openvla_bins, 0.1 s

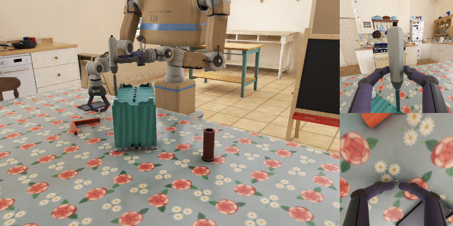R -374 -4 1487, 2 94 34, -98 -4 17, 8, tips 0 -12 130, 0 12 130. L -213 -204 1083, -79 23 -57, -61 -25 75, 23, tips 0 21 145, 0 -19 146. Base. Camera 494, -1 -94 -33

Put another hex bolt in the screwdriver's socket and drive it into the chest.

128 128 128 128 128 128 16 128 128 128 128 128 128 128 128 128 128 128 128 17 128 128 128 128 128 128 128 128 128
